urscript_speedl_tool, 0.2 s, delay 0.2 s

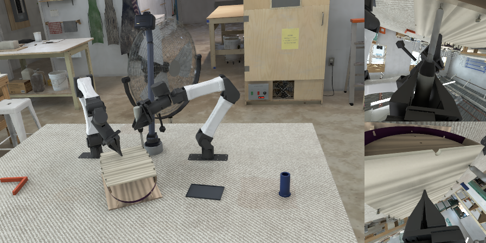R -340 723 1460, 54 78 -32, 77 -31 55, 0. L -267 622 1525, -89 29 -36, 38 0 -93, 29. Camera 852, -3 37 93, 100 8 0

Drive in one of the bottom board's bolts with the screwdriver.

speedl(in_tool([0.000, 0.000, 0.000, 0.00, 0.00, 0.00]), a=5) # right
rq_move(255) # right
speedl(in_tool([0.000, 0.000, 0.000, 0.00, 0.00, 0.00]), a=5) # left
rq_move(189) # left
